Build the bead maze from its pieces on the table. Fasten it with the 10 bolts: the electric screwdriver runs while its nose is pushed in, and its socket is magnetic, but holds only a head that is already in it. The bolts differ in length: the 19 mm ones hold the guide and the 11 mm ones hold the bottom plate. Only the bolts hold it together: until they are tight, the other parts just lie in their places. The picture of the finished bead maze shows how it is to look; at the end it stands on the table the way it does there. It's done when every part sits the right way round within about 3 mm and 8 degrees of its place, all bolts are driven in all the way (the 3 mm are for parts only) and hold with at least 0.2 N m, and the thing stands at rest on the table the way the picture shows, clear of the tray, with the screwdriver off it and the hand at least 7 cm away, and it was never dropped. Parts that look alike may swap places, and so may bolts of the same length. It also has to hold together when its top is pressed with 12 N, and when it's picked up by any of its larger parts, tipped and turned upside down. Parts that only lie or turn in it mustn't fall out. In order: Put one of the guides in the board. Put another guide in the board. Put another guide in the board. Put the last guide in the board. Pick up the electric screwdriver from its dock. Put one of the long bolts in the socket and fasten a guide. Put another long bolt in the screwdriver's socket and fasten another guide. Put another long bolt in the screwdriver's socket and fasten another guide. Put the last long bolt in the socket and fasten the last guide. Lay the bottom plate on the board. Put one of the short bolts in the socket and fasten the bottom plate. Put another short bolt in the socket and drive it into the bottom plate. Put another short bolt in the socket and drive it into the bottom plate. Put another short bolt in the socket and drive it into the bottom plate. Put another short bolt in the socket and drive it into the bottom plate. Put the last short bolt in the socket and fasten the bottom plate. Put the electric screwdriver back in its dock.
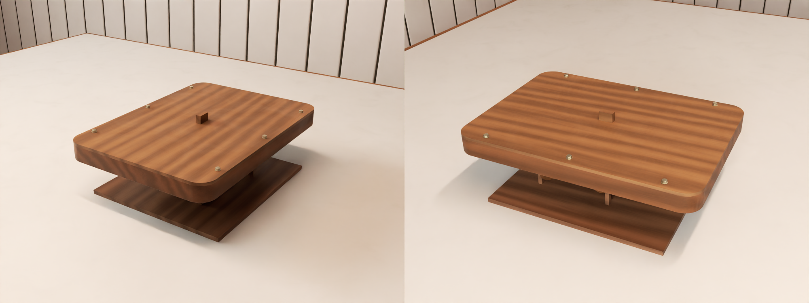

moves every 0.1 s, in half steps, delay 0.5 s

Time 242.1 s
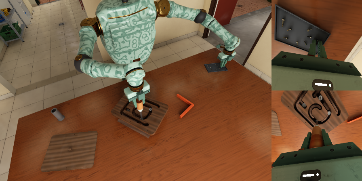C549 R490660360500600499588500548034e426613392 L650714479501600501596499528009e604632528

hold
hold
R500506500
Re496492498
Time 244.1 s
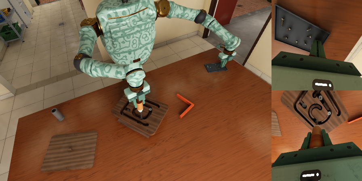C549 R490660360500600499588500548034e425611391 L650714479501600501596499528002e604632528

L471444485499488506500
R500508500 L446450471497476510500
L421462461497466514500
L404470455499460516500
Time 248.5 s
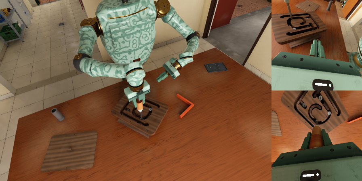C549 R490659360500600499588500548034e425611391 L517675415418547467463501593003e589657500

R502498500
R502496500
hold
R500496502
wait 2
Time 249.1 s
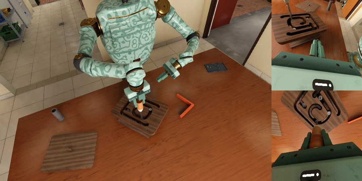C549 R490659360500600499588500548034e426611391 L517675415418547467463501593003e589657500

hold
hold
R500498502
R500504502
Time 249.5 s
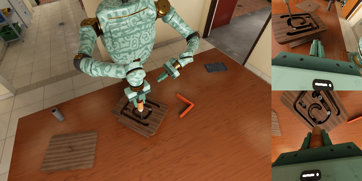C549 R491659360500600499588500548034e425611392 L517675415418547467463501593003e589657500

R500508502
R500510502
hold
R500508500
hold
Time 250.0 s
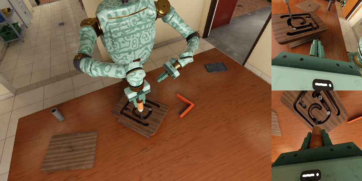C549 R491659360500600499588500548034e425611391 L517675415418547467463501593003e589657500

hold
hold
R498508502
hold
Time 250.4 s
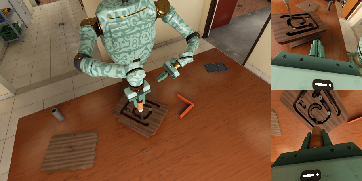C549 R491660360500600499588500548034e426611392 L517675415418547467463501593003e589657500

hold
R500508500
hold
hold
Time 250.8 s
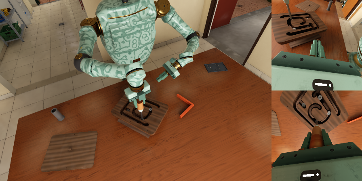C549 R491660359500600499588500548034e426611392 L517675415418547467463501593003e589657500

hold
hold
R500508502
hold
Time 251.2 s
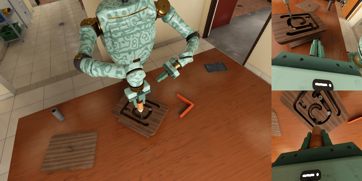C549 R491660360500600499588500548034e426611392 L517675415418547467463501593003e589657500

hold
hold
hold
hold
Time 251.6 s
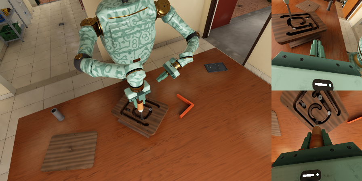C549 R491660359501600499588500548034e426611392 L517675415418547467463501593003e589657500

hold
hold
R500510500
hold
